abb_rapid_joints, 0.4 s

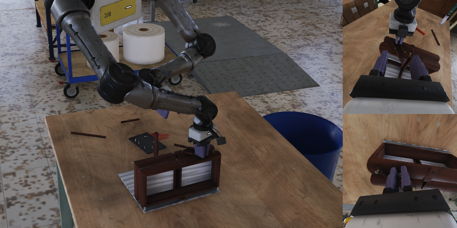R joints 58 20 -93 72 64 -68 -112, 528 -93 179, 0 0 -100, -18 -98 0, 10. L joints 39 17 -103 111 -35 -84 -87, 369 -47 275, 90 -26 -36, -27 -96 0, 54. Torso joints 583. Base. Camera 1321 -1507 1174, -49 74 -46, 83 56 2
T_ROB_R: MoveAbsJ [57.5,19.6,-92.7,71.8,63.7,-68.4,-111.6], vmax, fine, tool0;
T_ROB_R: g_MoveTo 10.1;
T_ROB_L: MoveAbsJ [38.7,17.3,-103.2,110.8,-35.3,-84.5,-86.9], vmax, fine, tool0;
T_ROB_L: g_MoveTo 54.1;
Set_torso [582.5];
Set_base [0.0,0.0,0.0];

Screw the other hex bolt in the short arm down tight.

T_ROB_R: MoveAbsJ [61.0,19.4,-98.7,72.1,67.7,-65.3,-164.3], vmax, fine, tool0;
T_ROB_R: g_MoveTo 0.1;
T_ROB_L: MoveAbsJ [38.7,17.4,-103.2,110.9,-35.2,-84.5,-86.9], vmax, fine, tool0;
